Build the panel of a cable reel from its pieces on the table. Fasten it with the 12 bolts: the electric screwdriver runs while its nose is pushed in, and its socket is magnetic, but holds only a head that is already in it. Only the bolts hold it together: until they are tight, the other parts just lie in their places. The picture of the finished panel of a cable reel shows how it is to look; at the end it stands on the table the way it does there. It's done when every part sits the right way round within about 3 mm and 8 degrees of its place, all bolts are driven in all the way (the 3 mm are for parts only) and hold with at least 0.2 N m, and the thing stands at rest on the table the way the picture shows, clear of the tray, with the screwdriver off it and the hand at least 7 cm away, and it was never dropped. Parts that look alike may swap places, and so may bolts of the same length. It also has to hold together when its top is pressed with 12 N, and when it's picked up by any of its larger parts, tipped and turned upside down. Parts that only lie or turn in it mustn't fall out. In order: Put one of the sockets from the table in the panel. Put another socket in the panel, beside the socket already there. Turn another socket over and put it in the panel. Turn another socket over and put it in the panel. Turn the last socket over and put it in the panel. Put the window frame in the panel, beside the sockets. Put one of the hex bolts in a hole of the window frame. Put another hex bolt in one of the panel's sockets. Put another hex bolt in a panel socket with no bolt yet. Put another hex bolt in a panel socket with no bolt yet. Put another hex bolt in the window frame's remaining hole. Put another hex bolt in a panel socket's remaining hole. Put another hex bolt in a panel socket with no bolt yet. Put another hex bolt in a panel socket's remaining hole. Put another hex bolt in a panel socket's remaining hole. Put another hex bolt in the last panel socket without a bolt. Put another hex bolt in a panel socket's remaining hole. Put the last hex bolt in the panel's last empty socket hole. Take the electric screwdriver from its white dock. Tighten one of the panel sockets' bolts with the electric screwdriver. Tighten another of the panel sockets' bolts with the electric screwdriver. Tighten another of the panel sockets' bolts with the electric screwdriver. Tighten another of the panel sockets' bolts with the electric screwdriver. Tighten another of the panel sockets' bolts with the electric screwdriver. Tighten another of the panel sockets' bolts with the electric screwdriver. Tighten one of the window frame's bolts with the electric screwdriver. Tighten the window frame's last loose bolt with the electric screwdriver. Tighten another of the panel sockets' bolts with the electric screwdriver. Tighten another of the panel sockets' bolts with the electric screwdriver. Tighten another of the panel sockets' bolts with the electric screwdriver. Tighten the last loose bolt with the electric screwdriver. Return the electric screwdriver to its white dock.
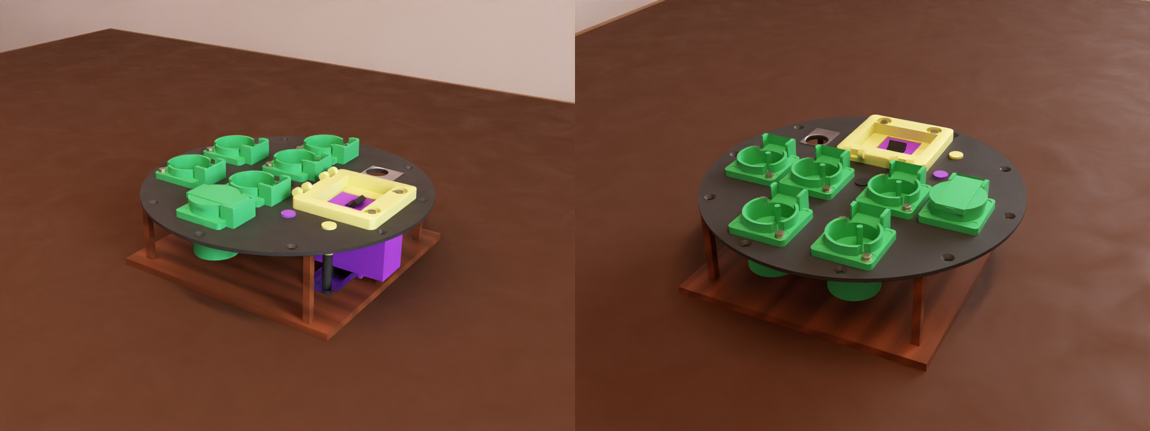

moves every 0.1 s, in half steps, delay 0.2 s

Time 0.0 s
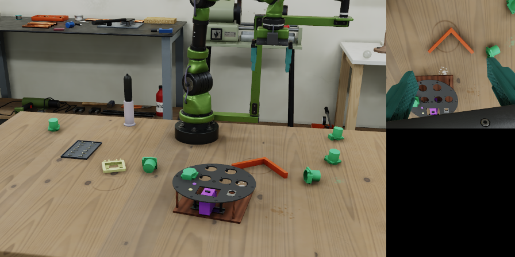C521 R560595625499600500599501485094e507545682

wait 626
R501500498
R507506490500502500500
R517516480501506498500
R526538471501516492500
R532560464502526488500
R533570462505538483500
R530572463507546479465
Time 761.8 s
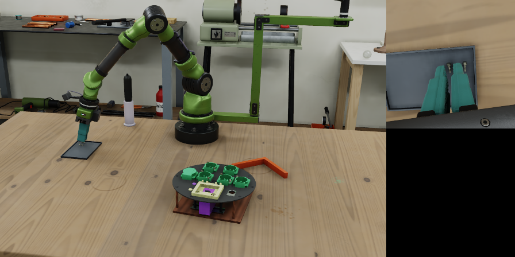C521 R398671662476597502510500600010e468560656

hold
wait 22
R498500499
R492500499
R483502501
R480504502500502500500
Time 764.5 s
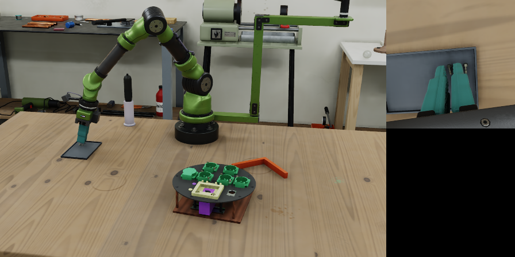C521 R397671661476597502510500600010e467561655

R482504503
R487506500
R490508499
R494508500
R497508501
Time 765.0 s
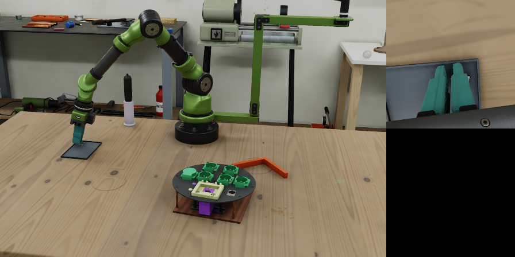C521 R393673662476597503511500599010e464564654

R500506500
R500504500
hold
R500502500
R500502500500500500497
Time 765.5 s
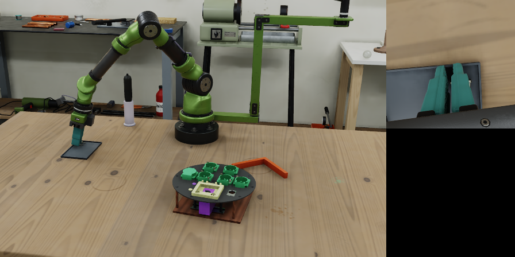C521 R393674662476597503511500599010e462565654

R500500500500500500504
hold
hold
hold
R500500500500500500507
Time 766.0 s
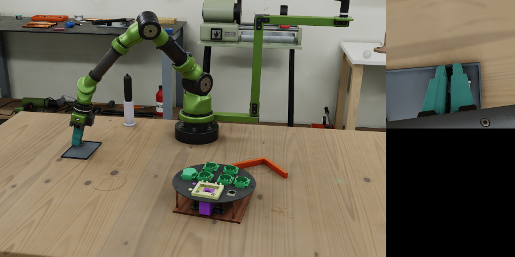C521 R393674662476597503511500599007e462565654

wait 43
R503496499
R503480499498500499500
R506460494496498501500
R518446476492494506500e542460528
R527442456486490510500
R526448433484484516500
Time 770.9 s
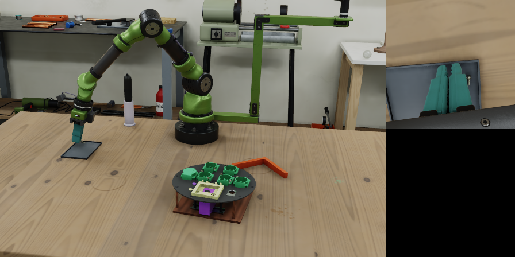C521 R393670661475597501510502599006e465562655

R519460414488478519500
R503472404493476523500
R487482402496478526500
R473484399497480529500
R466486401497482529500
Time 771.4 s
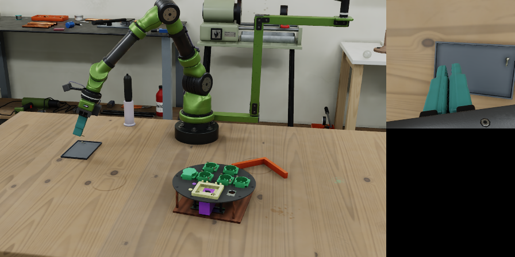C521 R398658642462591486493512599006e478554660

R466486403497484529500
R466486401495486528500
R469484400495488530500
R474482397495488530500
R480480397493486529500
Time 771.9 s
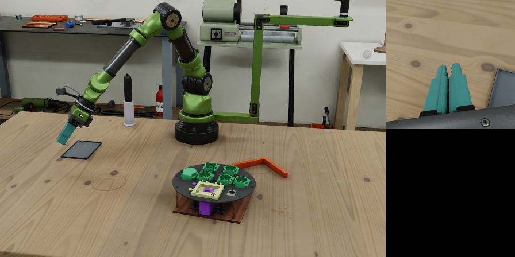C521 R390654615443578476474510596006e477558651

R488478400493486527500
R498476399493488529500
R509476398491488529500
R521476400489488528500
R531474403489490528500
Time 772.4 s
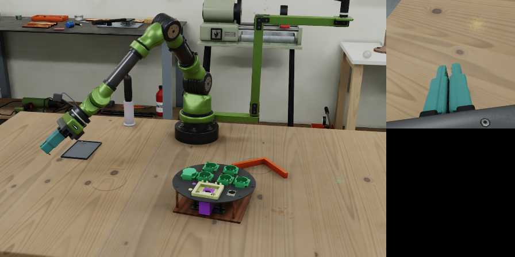C521 R386648587428559464460507591006e478565640

R539474403489490528500e538530453
R544472407489490528500
R551470413489490528500
R555470419487492527500
R563470421485494527500e554538461
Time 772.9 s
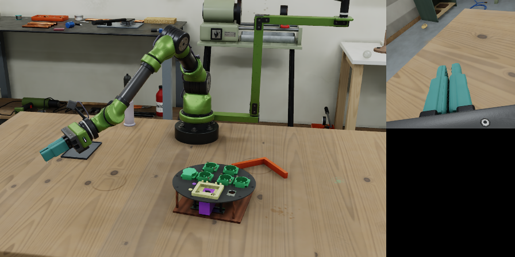C521 R395641561420534451449504586006e485573629

R572472426485494527500
R578474432486496525500
R581478437486496525500
R587480444486498523500
R590482453487500521500
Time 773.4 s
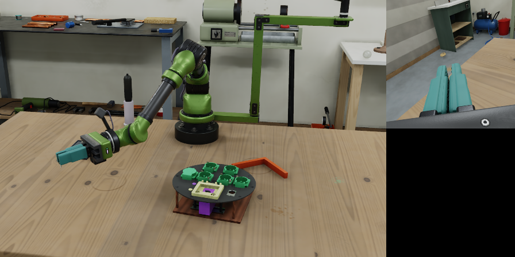C521 R413633540418507444444501583006e499582620

R596482461486502519500
R598482468486504517500
R600486477487504515500
R601490486488506513500
R602492497491508510500
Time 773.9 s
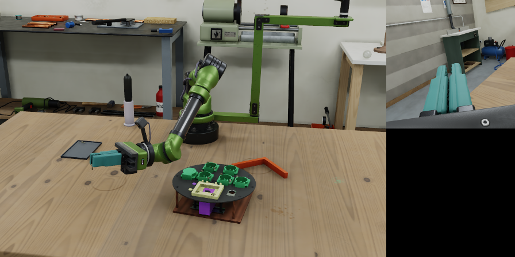C521 R438628528418485445444501583006e515592616

R601492505492510506500
R603496514492510504500
R602502522495512503500e550512516
R599508531498514499500
R596512541499514496500
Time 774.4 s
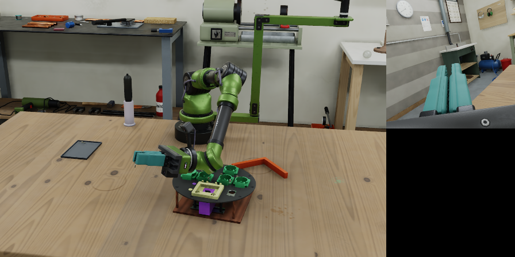C521 R466626528416473453450505586006e530598618

R591518552502516492500
R584522560505518491500
R581526561505516491500
R581526563507516492500
R581526563509516490500e532496525
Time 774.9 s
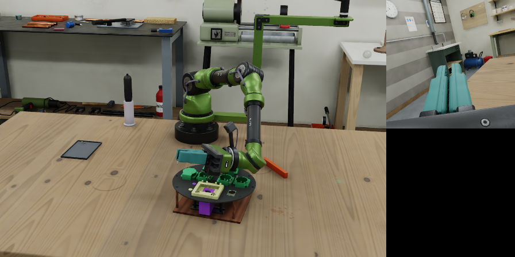C521 R492630540409478465463506593006e544599624

R584526558509514490500
R587524549507508490500
R590526535507504492500
R589524509504496493500e520526509
R585526489504488495500
